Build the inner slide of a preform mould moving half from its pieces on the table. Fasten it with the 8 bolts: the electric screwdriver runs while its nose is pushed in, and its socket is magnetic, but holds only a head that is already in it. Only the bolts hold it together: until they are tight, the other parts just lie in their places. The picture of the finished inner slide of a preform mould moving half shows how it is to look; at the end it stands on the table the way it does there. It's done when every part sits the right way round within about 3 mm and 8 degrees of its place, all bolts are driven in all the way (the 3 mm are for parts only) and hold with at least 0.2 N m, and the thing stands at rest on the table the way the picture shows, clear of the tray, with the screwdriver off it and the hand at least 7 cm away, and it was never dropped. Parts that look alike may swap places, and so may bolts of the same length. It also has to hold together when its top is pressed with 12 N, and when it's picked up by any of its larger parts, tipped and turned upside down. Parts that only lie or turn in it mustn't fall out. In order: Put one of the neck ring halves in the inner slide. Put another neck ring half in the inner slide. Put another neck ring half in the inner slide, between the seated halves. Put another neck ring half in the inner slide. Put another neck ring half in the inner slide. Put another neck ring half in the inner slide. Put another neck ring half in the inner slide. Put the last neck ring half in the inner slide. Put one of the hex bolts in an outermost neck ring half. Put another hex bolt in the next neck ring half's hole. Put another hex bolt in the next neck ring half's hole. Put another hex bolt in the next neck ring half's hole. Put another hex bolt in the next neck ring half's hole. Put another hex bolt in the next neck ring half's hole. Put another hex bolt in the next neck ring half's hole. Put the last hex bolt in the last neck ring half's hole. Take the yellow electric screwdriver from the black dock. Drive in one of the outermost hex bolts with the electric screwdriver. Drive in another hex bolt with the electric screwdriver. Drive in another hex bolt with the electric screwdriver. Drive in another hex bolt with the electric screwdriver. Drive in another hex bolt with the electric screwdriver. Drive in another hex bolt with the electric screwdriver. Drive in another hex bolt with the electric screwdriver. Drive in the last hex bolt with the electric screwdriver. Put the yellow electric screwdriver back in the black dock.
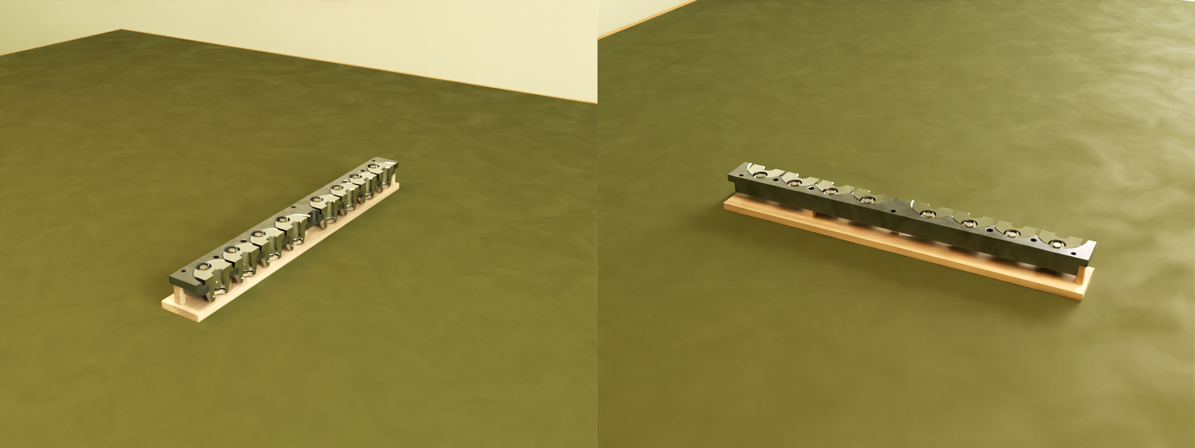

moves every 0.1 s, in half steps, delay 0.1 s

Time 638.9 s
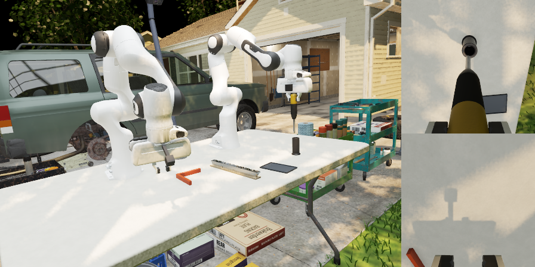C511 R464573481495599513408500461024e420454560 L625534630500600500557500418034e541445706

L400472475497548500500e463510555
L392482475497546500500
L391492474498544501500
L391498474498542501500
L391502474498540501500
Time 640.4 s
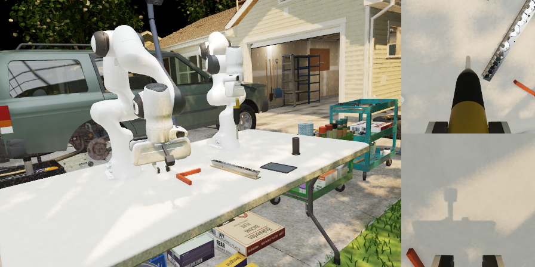C511 R464573481495599513408500461024e420454560 L544535611498600496453496412034e532449727

L401540477497546502500
L416544481498540501500
L432550484498532501500
L455554488498520501500
L475558493498510501500
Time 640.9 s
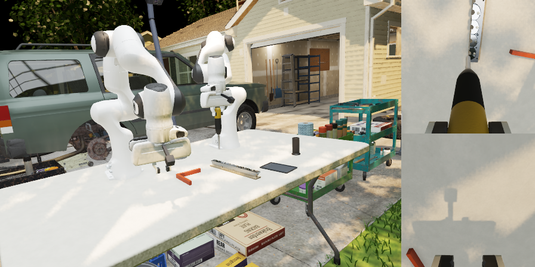C511 R464573481495599512408500461024e420454560 L520546606496600496424494435034e535446716

L492548496498504501500
L499534498
L502516499
hold
L500498500
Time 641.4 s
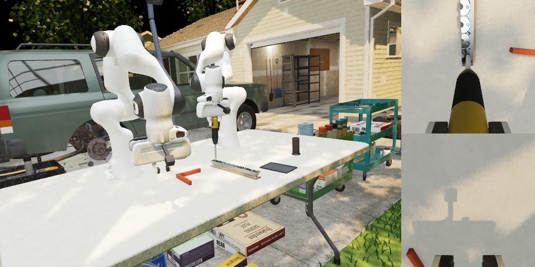C511 R464573481495599512408500461024e420454560 L517556605496600495421494439034e536445707

hold
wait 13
L500502500
L497508500
L497514500503500500500
L500514500
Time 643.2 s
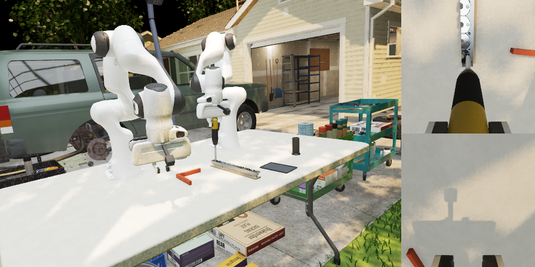C511 R464573481495599513408500461024e420454560 L517558605496600495421494439034e536445707

L501514502
hold
hold
L500508503
hold
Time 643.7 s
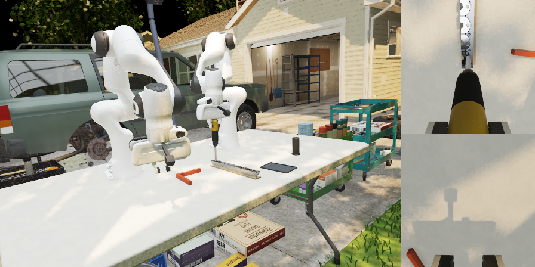C511 R464573481495599512408500461024e420454560 L517559604496600495421494439034e536445705

L498510504
hold
L497510502
L498508501
L500508500
